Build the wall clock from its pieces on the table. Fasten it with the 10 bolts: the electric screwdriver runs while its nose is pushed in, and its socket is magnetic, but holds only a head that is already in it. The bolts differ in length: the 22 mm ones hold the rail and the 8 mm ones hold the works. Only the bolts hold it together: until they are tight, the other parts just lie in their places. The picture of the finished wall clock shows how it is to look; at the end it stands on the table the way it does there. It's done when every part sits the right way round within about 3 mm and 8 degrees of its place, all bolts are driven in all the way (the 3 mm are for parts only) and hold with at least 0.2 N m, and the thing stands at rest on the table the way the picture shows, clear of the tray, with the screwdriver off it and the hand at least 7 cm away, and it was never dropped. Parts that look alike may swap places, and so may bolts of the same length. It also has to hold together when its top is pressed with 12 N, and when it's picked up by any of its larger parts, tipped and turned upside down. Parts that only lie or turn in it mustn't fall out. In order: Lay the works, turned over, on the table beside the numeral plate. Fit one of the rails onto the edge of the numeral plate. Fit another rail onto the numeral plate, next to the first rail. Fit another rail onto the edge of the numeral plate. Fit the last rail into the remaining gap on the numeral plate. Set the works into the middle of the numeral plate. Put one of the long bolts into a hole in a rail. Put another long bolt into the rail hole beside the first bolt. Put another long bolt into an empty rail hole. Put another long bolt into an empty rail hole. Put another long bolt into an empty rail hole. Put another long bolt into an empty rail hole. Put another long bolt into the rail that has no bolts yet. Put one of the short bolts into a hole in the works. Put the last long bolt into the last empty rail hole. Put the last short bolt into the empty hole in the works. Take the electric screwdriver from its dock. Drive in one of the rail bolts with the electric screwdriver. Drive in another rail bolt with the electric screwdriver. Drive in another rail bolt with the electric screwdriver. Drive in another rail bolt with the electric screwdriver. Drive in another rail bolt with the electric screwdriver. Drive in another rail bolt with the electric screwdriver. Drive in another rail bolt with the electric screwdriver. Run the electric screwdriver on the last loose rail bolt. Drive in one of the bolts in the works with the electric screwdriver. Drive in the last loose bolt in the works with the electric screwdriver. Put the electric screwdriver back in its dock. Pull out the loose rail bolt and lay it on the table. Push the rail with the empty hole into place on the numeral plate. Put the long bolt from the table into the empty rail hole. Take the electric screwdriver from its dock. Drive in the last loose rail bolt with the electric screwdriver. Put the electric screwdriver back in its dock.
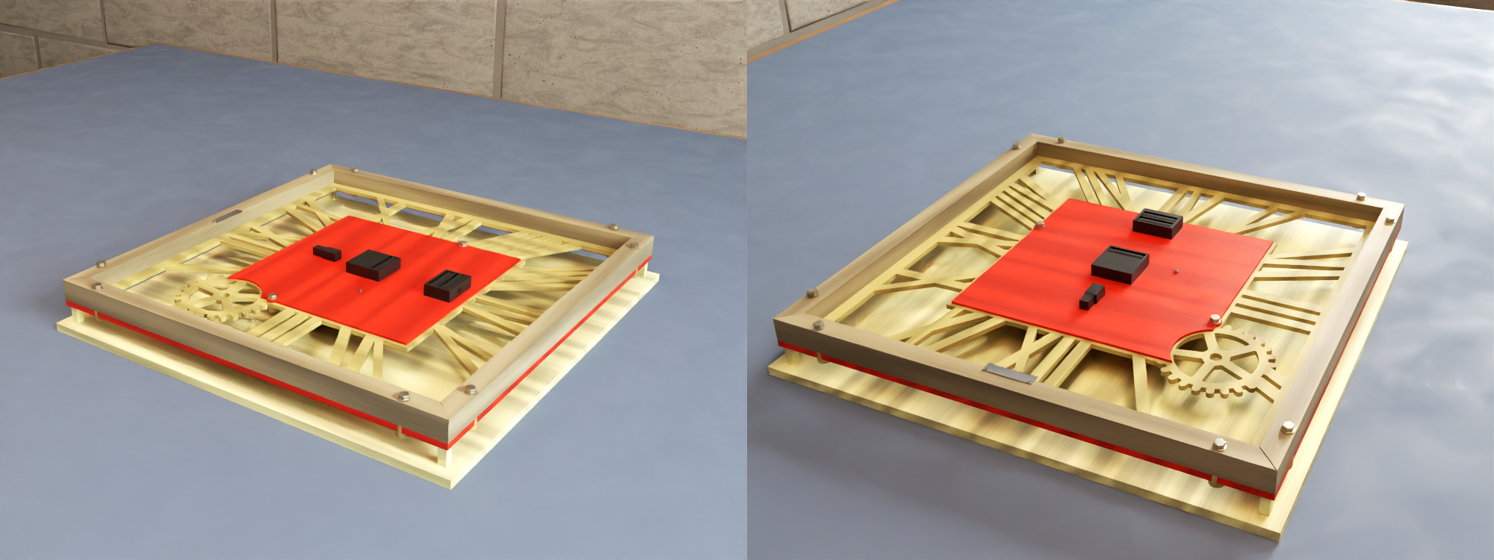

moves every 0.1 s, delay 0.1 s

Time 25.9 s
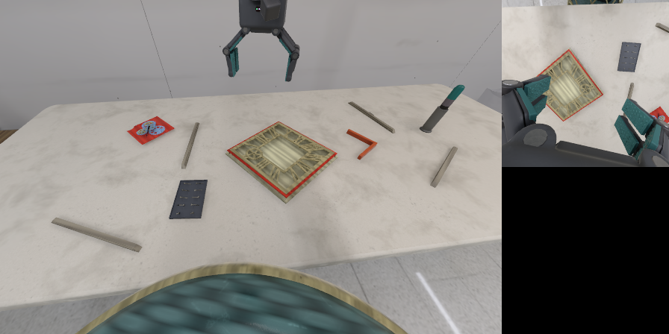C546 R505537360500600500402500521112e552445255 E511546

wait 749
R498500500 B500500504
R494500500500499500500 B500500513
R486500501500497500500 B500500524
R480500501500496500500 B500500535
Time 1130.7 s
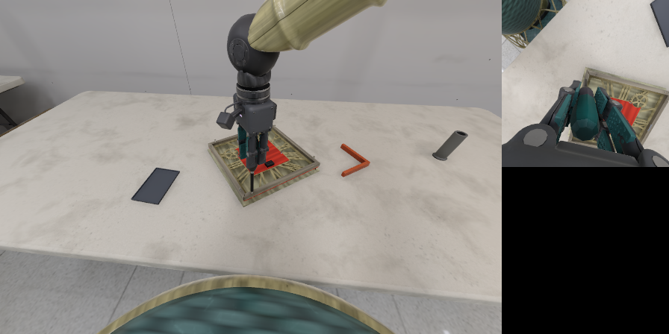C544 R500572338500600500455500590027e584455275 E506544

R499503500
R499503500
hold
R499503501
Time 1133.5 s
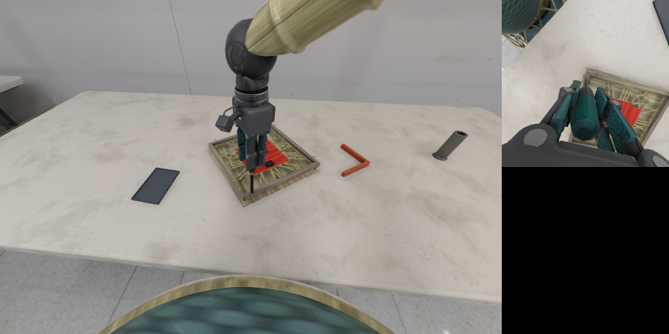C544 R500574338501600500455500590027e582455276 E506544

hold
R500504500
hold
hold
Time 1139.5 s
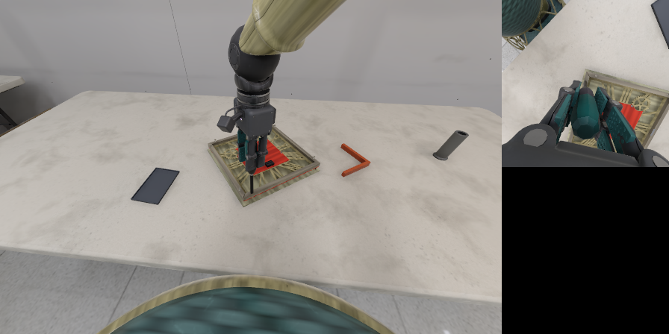C544 R500575338497600498455500590027e555446259 E506544

hold
hold
hold
hold
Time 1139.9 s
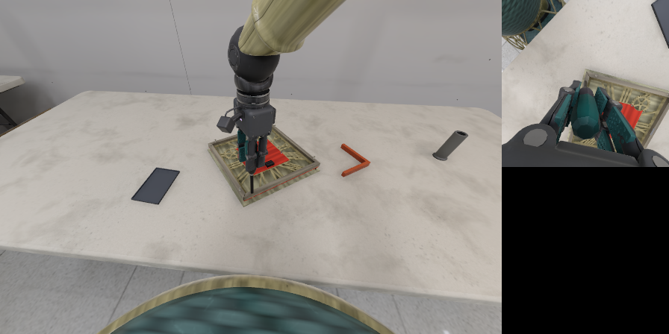C544 R500575338498600499455500590027e555446259 E506544

hold
hold
hold
hold
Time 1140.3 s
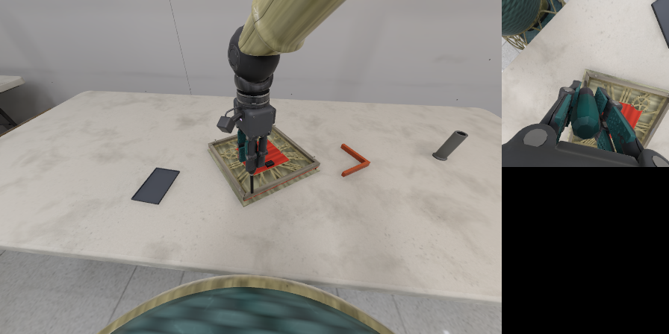C544 R500575338498600499455500590027e555446259 E506544

hold
hold
hold
hold
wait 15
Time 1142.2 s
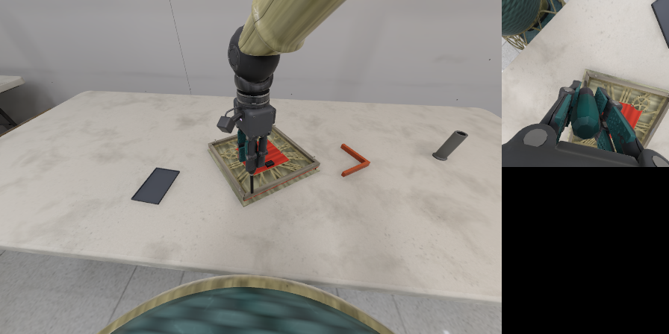C544 R500575338498600499455500590027e555446259 E506544

hold
hold
hold
hold
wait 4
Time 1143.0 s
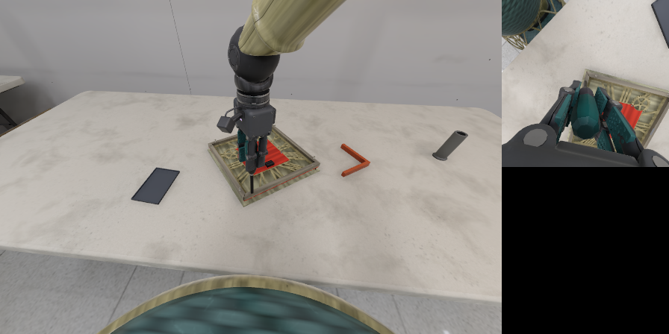C544 R500575338498600499455500590027e555446259 E506544

hold
hold
hold
hold
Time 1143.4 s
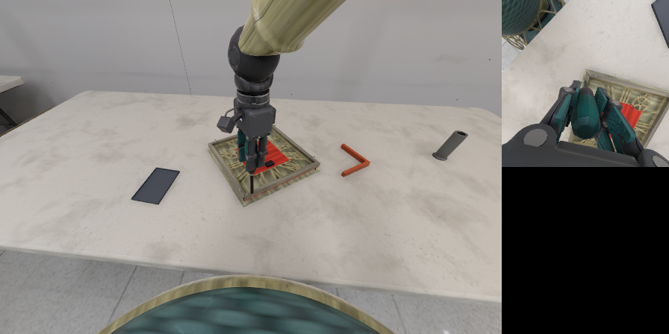C544 R500575338498600499455500590027e555446259 E506544

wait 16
R501502501
R501490502e507499497
R500478503e519500497
R491477506e520503508
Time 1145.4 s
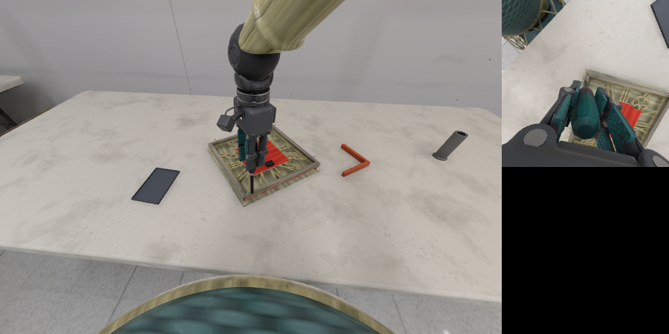C544 R500572339499600499455500590027e559446258 E506544

R480484509499501500500e517507523
R480497511e512509530
R487507508e511509528
R495507502e508506517
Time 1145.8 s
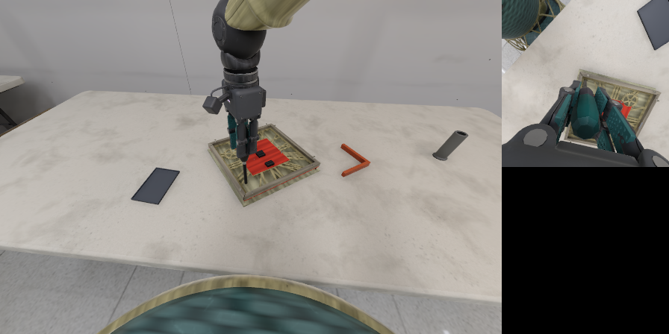C544 R494568342500600499456501590027e565449268 E506544

R498502500
hold
hold
hold
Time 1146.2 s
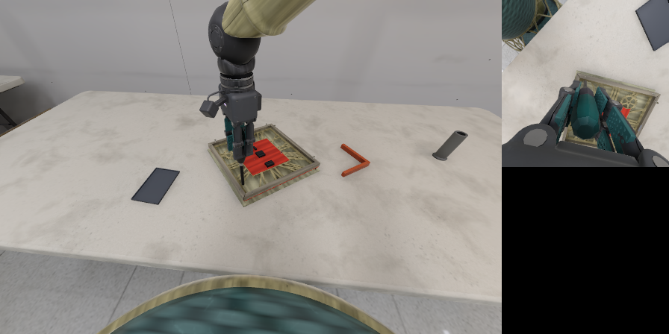C544 R493569343499600499456501590027e565450270 E506544

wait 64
R497501498e501501502
R493503495e502502505
R493504494e503503508
R495504496e506504509
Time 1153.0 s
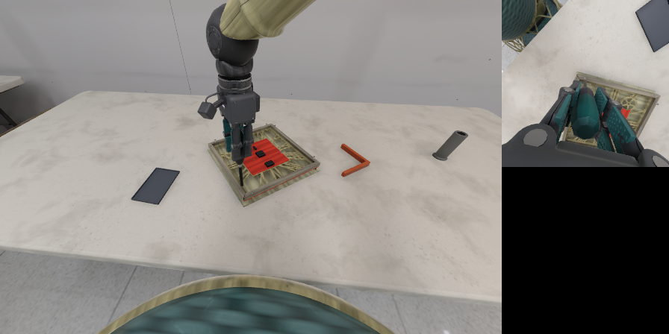C544 R491570341500600499456501590027e566450272 E506544

R498503498e508505510
R500502500e510505509
R500501500e510505509
R500502500e509505509
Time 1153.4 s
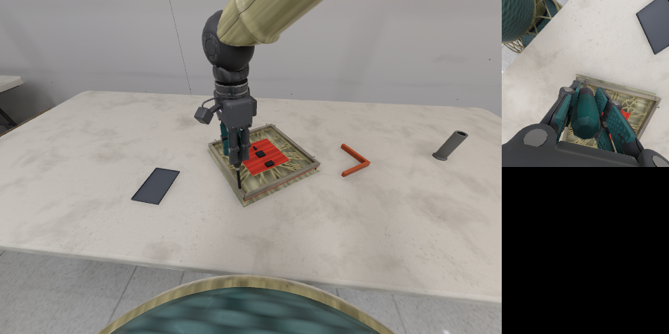C544 R490571341499600499456501590027e570452275 E506544

R500502500
R500503500
R500504500e502502503
R500504500
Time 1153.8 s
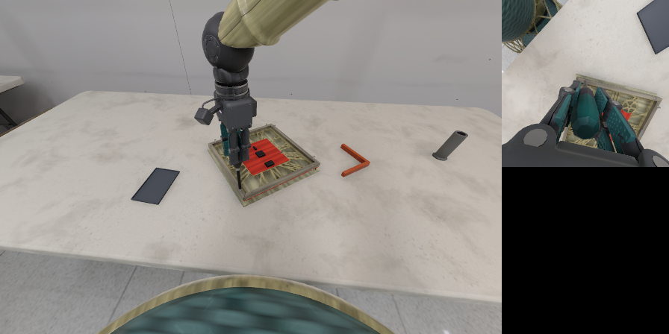C544 R490572341500600499456501590027e571453277 E506544

R500504500
R500504500
hold
R501504499
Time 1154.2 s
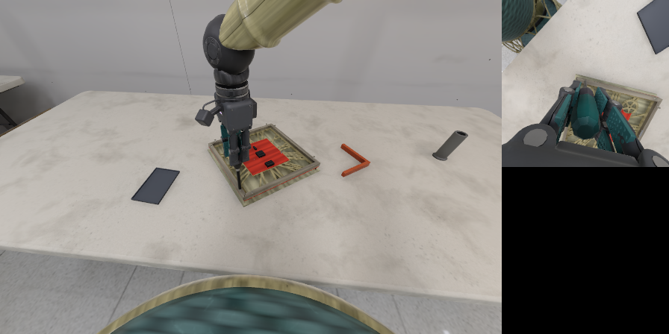C544 R490573341499600499456501590027e572454278 E506544

hold
hold
R501503500
hold
